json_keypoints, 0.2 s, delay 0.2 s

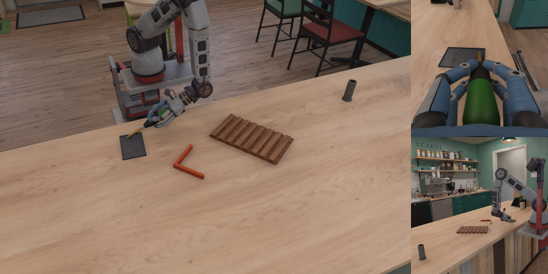R 656 -77 63, -1 -89 -47, -100 1 0, 7, tips 21 -10 145, 18 13 146, -18 13 145, -18 -12 145. Base. Camera 1757 -284 928, -70 28 -66, 38 93 0
{"arm": {"points": [657.9, 29.0, 119.0, 669.8, -77.4, 63.1, 642.9, -77.1, 63.2], "thumb": [20.5, -9.9, 144.9], "index": [18.4, 13.0, 145.9], "middle": [-18.4, 12.5, 145.0], "ring": [-18.4, -11.6, 145.4]}, "base": [0.0, 0.0, 0.000]}

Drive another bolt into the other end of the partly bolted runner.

{"arm": {"points": [658.3, 19.5, 119.8, 666.8, -86.7, 63.8, 646.8, -86.5, 63.9], "thumb": [17.6, 1.4, 139.6], "index": [19.4, -9.0, 134.8], "middle": [-17.4, -7.4, 135.8], "ring": [-17.4, 10.3, 134.5]}}
